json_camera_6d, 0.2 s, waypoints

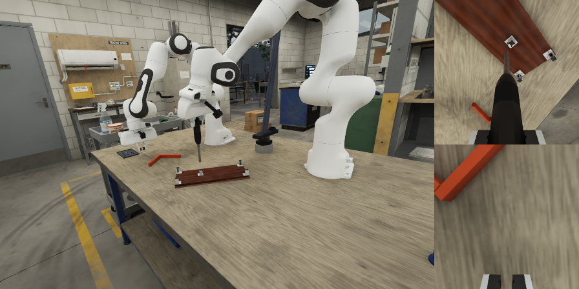R -436 22 1193, 23 97 6, -81 23 -54, 10. L -83 -89 843, -15 89 43, -55 29 -78, 28. Camera 1168, -7 -95 -30
{"right": {"position": [-0.436, 0.022, 1.193], "rotation": [0.535, -0.071, -0.842, -0.813, 0.230, -0.535], "gripper": 0.010}, "left": {"position": [-0.083, -0.089, 0.843], "rotation": [0.819, 0.354, -0.451, -0.554, 0.286, -0.782], "gripper": 0.028}}

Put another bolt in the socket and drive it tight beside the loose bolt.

{"right": {"position": [-0.484, 0.018, 1.220], "rotation": [0.567, 0.010, -0.823, -0.803, 0.229, -0.551], "gripper": 0.010}, "left": {"position": [-0.083, -0.090, 0.843], "rotation": [0.819, 0.354, -0.451, -0.554, 0.287, -0.781], "gripper": 0.000}}
